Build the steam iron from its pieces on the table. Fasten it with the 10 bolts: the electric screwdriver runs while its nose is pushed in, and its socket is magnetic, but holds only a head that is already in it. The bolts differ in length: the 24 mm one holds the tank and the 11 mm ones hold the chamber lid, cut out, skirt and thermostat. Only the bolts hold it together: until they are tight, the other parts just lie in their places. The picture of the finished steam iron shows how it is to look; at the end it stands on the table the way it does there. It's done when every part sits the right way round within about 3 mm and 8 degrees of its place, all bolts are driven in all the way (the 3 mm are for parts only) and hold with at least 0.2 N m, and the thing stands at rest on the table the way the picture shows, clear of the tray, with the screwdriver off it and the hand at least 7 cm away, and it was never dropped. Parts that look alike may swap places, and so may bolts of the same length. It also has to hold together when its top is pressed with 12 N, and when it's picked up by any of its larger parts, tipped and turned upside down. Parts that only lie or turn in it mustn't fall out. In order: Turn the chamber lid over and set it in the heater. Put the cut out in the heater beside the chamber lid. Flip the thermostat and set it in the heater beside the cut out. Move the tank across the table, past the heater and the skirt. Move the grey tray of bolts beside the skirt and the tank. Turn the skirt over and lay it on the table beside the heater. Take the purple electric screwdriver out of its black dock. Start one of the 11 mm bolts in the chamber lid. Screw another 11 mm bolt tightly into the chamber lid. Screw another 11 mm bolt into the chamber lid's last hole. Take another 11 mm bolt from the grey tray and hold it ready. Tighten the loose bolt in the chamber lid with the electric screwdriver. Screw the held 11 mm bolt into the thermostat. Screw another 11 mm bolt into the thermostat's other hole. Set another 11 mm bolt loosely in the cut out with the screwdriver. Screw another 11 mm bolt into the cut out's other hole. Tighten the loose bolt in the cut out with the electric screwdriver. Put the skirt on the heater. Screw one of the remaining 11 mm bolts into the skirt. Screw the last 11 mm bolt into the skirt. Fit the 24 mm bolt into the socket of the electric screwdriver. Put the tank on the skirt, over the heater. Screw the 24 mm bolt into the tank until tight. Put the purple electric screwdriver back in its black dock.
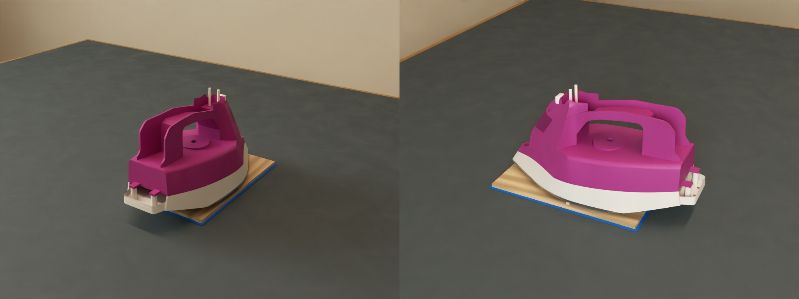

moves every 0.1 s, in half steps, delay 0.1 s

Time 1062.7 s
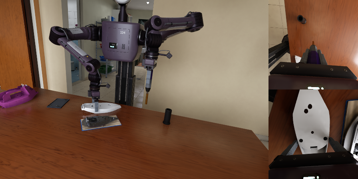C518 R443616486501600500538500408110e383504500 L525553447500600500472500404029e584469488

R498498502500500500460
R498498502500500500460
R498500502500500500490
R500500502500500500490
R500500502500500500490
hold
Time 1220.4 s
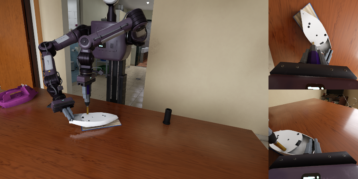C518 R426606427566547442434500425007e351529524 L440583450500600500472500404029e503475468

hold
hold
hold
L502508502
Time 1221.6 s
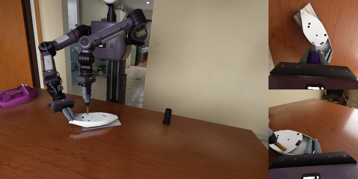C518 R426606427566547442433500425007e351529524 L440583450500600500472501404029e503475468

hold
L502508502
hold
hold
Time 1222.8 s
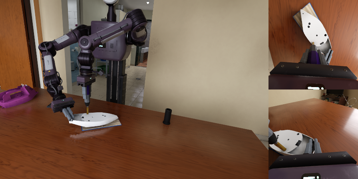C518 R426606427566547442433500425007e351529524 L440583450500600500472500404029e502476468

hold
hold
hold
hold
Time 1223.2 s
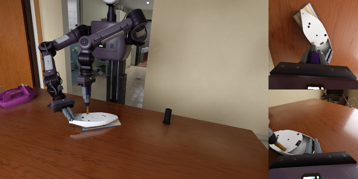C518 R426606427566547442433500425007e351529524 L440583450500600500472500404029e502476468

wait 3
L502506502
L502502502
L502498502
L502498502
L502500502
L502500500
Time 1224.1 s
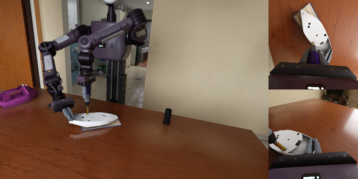C518 R426606427566547442433500425007e351529524 L440583450500600500472500404029e503475468

hold
hold
hold
hold
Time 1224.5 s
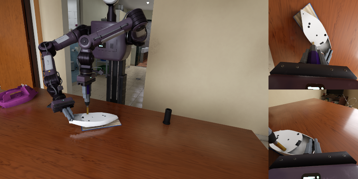C518 R426606427566547442433500425007e351529524 L440582450500600500472500404029e503475468

hold
hold
hold
hold
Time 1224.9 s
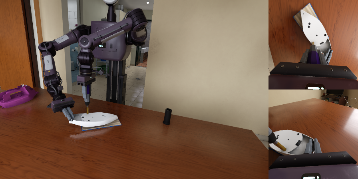C518 R426606427566547442434500425007e351529524 L440582450500600500472500404029e503475468

hold
hold
hold
hold
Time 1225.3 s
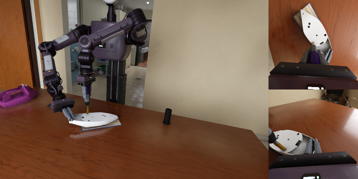C518 R426606427566547442434500425007e351529524 L440582450500600500472500404029e503475468

hold
hold
hold
hold
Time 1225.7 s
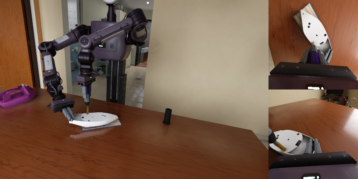C518 R426606427566547442434500425007e351529524 L440582450500600500472500404029e503475468

hold
hold
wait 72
L502500502
L502498502
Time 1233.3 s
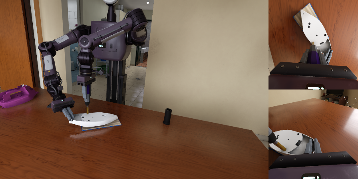C518 R426606427566547442434500425007e351529524 L440582450500600500472500404029e503475468

L502494502
L502488502
L502480502
L502474502
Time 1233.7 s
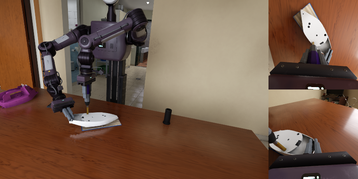C518 R426606427566547442434501425007e351529524 L440582450500600500472500404029e503475468

L502478502
L502482502
L502480502
L500482502
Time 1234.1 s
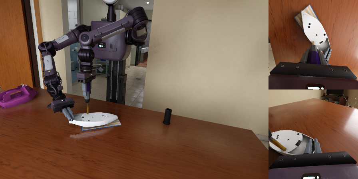C518 R426606427566547442434501425007e351529524 L440578450500600500472500404029e504473468

L500484502
L502484502
L502486502
hold
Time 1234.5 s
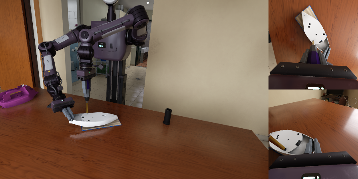C518 R426606427566547442434501425007e351529524 L440575450500600500472500404029e505471469

hold
hold
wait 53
R502500502500500500514
R502500502500500500509
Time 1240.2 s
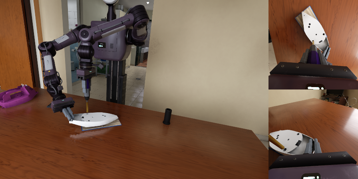C518 R426606427566547442434501425007e351529524 L440574450500600500472500404029e505471469

hold
hold
hold
hold
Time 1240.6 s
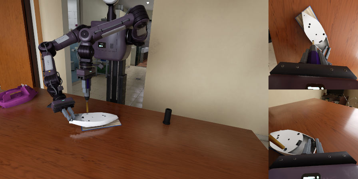C518 R427606428566547442434501425016e351529524 L440574450500600500472500404029e505471469

R500494500
R500482500
R498470502
R487464512
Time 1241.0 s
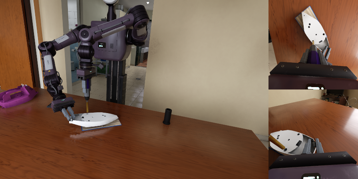C518 R427605427566547442434501425016e351529524 L440574450500600500472500404029e505471469

R479460523
R471454528
R470456530
R475466524
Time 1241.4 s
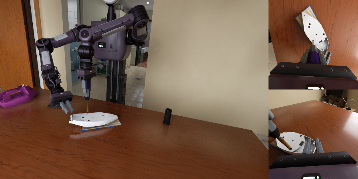C518 R422597431566547442433501425016e344523529 L440574450500600500472500404029e505471469

R481480521500498502500
R478498529507498509500e485474508
R463512541515496518503
R447520558520494528500
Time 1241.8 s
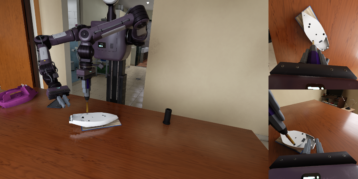C518 R416593437565551443434500425016e339518534 L440574450500600500472500404029e505471469

R437524571527494533496
R430526576529494534500
R426528579529492536500
R426528579529492536500
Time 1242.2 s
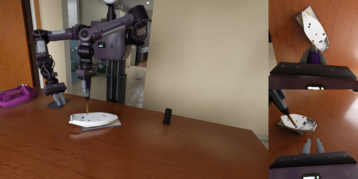C518 R403598451553573457437499422019e334509539 L440574450500600500472500404029e505471469

R426524579529494538500
R424522579529494538500
R424522579527492539500e503472490
R424522579527492539500
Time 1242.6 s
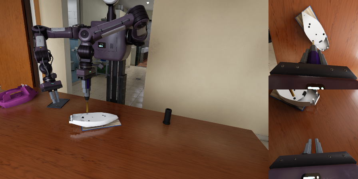C518 R386603468531592477441499419012e332502542 L440574450500600500472500404029e505471469

R428524578525492539503
R437530569523494533500
R450532551518496526500
R473534528510498515500
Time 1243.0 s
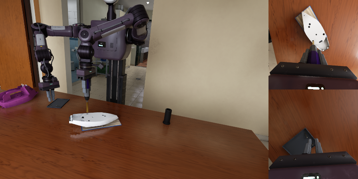C518 R370609484506600495446499416012e332499540 L440574450500600500472500404029e504470469

R495530511505498505503
R502516502500500502495
hold
hold
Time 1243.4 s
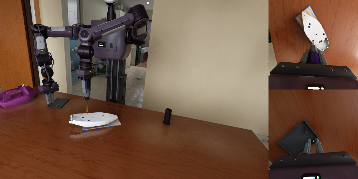C518 R366615487500600500447500415015e333501538 L440574450500600500472500404029e505470469

hold
hold
R502498502
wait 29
R502502502500496500500
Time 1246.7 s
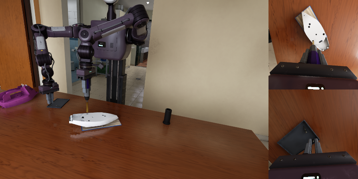C518 R366615487500600500447500415010e333501538 L440574450500600500472500404029e505470469

R501512504500488500500
R501522504502486502500
R502522502500492502500
R504516501500496500500
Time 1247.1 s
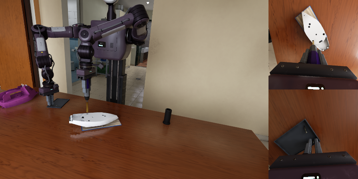C518 R366619487499600501453500412010e334502536 L440574450500600500472500404029e505470469

R502506502
hold
hold
R502500502500500500497
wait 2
R502500502500500500509
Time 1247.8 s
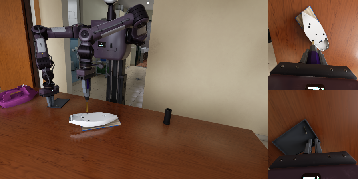C518 R366620487500600500454500411010e335503536 L440574450500600500472500404029e504470469

hold
R502500502500500500497
R502498502498502500497
R504490503
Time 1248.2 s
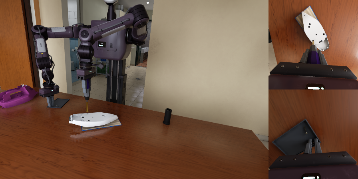C518 R366620488500600500454500411009e335503536 L440574450500600500472500404029e504470469

R502498502500500500500
R500502500500498500509
R500502502500500500497
R500502500500500500497
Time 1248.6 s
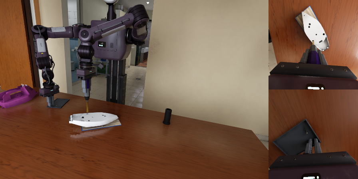C518 R366620488500600500454500411008e334503536 L440574450500600500472500404029e505470469

R502498500
hold
hold
hold
R511492509
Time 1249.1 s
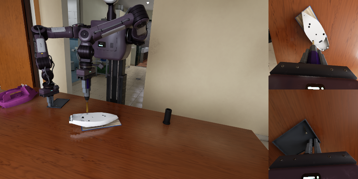C518 R366620487500600500454500411006e334503536 L440574450500600500472500404029e505470469

R522484517500502502509
R524486517
R520496511
R513506508
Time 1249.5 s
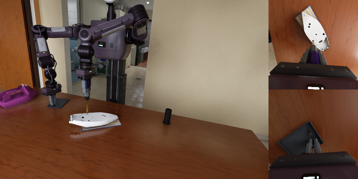C518 R370618490499600500453500412007e334503537 L440574450500600500472500404029e505470469

R506510503500500500514
R502508502498500500504
R500502502498500500497
hold
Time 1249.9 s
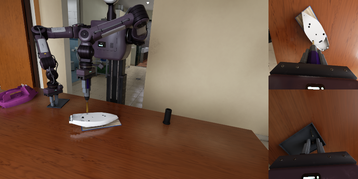C518 R371620490499600500453500412021e334504536 L440574450500600500472500404029e505470469

R502498502
R502498502500500500497
hold
R500490502500504500500
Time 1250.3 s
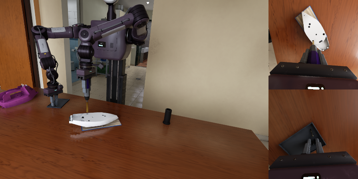C518 R371620491499600500453499412017e334504536 L440574450500600500472500404029e505470469

R497474504500510500500
R491472509500518500500
R486482516500526500497
R487490512500522500500
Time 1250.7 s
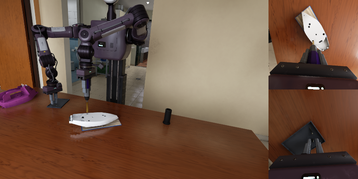C518 R370616491500600500447500415015e333502539 L440574450500600500472500404029e505470469

R497496504500510500497
R500498502
R502498502
hold
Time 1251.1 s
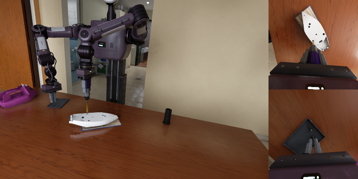C518 R368615493500600500438500421007e332502541 L440574450500600500472500404029e505470469

hold
hold
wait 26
R502504502500496502500
R502516502500490502500
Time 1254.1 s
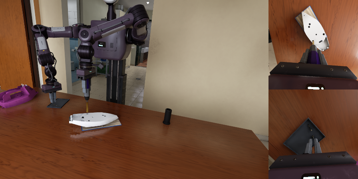C518 R368615493500600500439500421007e332502542 L440574450500600500472500404029e505470469

R502522502500490500500
R502520500
R502512500
hold
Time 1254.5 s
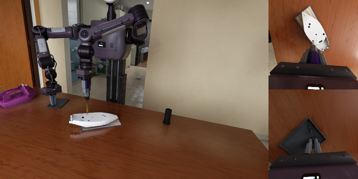C518 R368620493499600500443500418007e333504540 L440574450500600500472500404029e505470469

hold
R500500502500500500493
hold
hold
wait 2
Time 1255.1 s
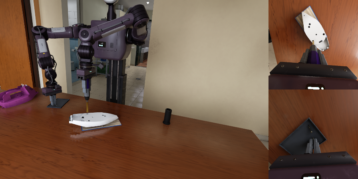C518 R368620493500600500443500418002e333504540 L440574450500600500472500404029e505470469

hold
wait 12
R502498502
R502484502 L501482504
R504464501 L499460508
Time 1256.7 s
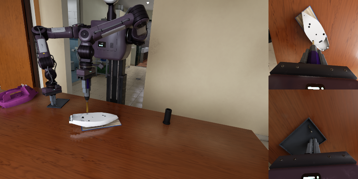C518 R368620493500600500443500418002e333504540 L440574450500600500472500404029e504470469

R522446495493502491500 L485446526
R547440486483506478500 L466440549
R573454474471510464500 L457442558
R596472465463512452500e485508554 L457446556
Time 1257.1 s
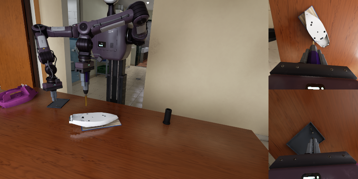C518 R373610491507600494441499419002e330501546 L436564455500600500472500404029e504466471

R605480458459512447500 L466458545
R607478455454514446500 L480470529
R605476456451514448500 L492484515
R603472456451514450500 L499492508
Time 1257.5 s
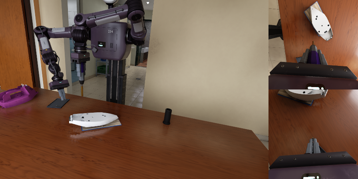C518 R394605482540584464433500425002e328505557 L428555465500600499472500404029e499462473

R599472458449514450500
R598474461447516451500e528578466
R590476464452514456500
R580478467459512465500
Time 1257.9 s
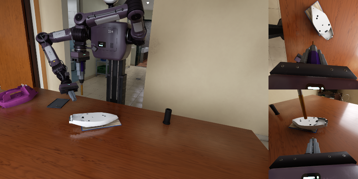C518 R416599473559546434426500433002e331517555 L428555466500600500472500404029e498461473

R561486472473508477500
R539496477487504490500
R520502485
R509502495
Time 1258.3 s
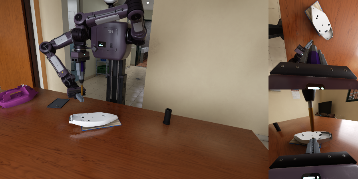C518 R428596466561520423422500438002e339531548 L428555466500600500472500404029e498461473

hold
hold
hold
hold
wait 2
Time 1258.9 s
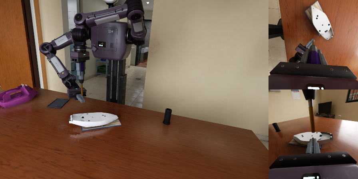C518 R429597465561520423422500438002e340532547 L428555466500600500472500404029e498461473

hold
hold
R502498502500500500509
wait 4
R502500502500500500509
hold
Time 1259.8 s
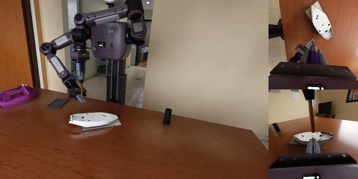C518 R429597465561520423422500438003e340532547 L428555466500600500472500404029e498461473

R502498502500500500509
hold
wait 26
L504500501
L508512499
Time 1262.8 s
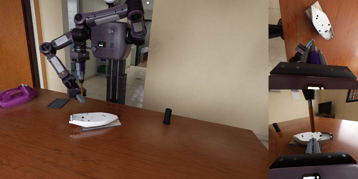C518 R429597465561520423422500438003e340532547 L428555466500600500472500404029e498461473

L512522496e499508496
L510522499
L506516501
L506510501
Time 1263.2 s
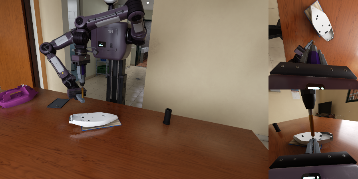C518 R429597465561520423422500438003e340532547 L429560465500600500472500404029e499463473

L504504501
L502504502
L502504502
L502506502
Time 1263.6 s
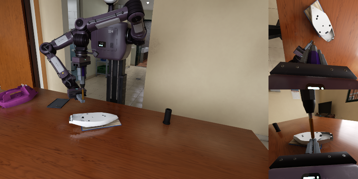C518 R429597465561520423422500438003e340532547 L429561465500600500472500404029e499464472

L503506504
R504494499493500495509
R504492499487500490500
R504492499484500488500 L502502502
